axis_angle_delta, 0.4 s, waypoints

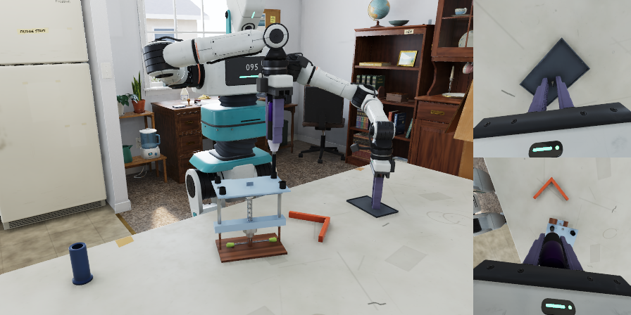R 484 -123 307, 0 0 -100, 98 -20 0, 37. L 484 297 15, 0 0 -100, -75 66 0, 20. Base. Camera 1287 -646 542, -85 43 -29, 46 89 -2

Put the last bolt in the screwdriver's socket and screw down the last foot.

right position: 0.0 0.0 -0.6; rotation: 0.49 0.87 0.05 0.3; gripper: 2.7
left position: 0.2 0.2 -0.1; gripper: 1.0
base: 0.0 0.0 0.0
